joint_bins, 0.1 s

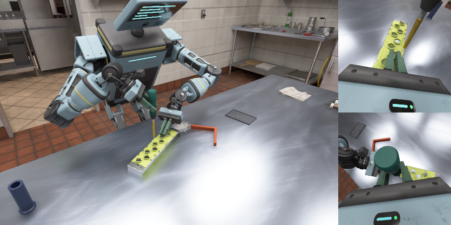R joints 78 44 -29 125 70 -83 8, 518 -157 210, 46 55 -69, 77 -64 0, 29. L joints 99 22 -94 104 22 -31 -128, 520 -114 64, 45 -77 -45, -87 -50 0, 7. Torso joints 352. Base. Camera 1145 -542 601, -70 52 -49, 60 80 0

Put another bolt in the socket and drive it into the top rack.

128 128 128 128 128 128 128 0 128 128 128 128 128 128 128 20 128 128 128 128
